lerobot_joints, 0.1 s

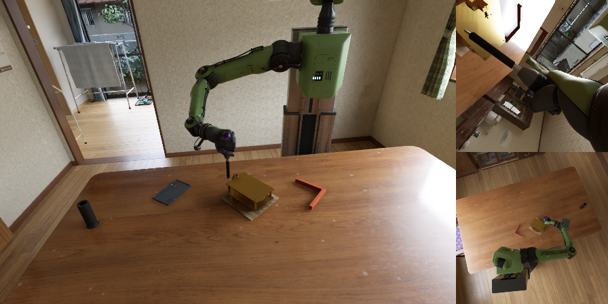R joints -27 76 95 53 -32, 463 -345 1020, 95 32 -2, -33 94 -7, 0, tips 35 63 103, 20 37 69, 5 35 68, -9 32 63. Torso joints 720. Base. Camera 1163 -213 1440, -85 -16 -51, -15 99 -6
{"j1.pos": -27.1, "j2.pos": 76.4, "j3.pos": 94.9, "j4.pos": 53.4, "j5.pos": -32.2, "grip.pos": 0, "thumb_x.pos": 35.2, "thumb_y.pos": 63.0, "thumb_z.pos": 103.5, "index_x.pos": 19.8, "index_y.pos": 36.7, "index_z.pos": 68.6, "middle_x.pos": 5.5, "middle_y.pos": 35.5, "middle_z.pos": 68.2, "ring_x.pos": -9.3, "ring_y.pos": 32.1, "ring_z.pos": 63.4, "t1.pos": 720.1, "forward.pos": 0.0, "left.pos": 0.0, "turn_left.pos": 0.0}

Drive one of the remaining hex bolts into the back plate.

{"j1.pos": -27.6, "j2.pos": 74.4, "j3.pos": 95.2, "j4.pos": 50.6, "j5.pos": -33.1, "grip.pos": 0, "thumb_x.pos": 34.2, "thumb_y.pos": 65.5, "thumb_z.pos": 102.2, "index_x.pos": 21.3, "index_y.pos": 46.7, "index_z.pos": 56.7, "middle_x.pos": 4.7, "middle_y.pos": 47.5, "middle_z.pos": 59.3, "ring_x.pos": -10.2, "ring_y.pos": 43.1, "ring_z.pos": 50.9, "t1.pos": 720.1, "forward.pos": 0.0, "left.pos": 0.0, "turn_left.pos": 0.0}
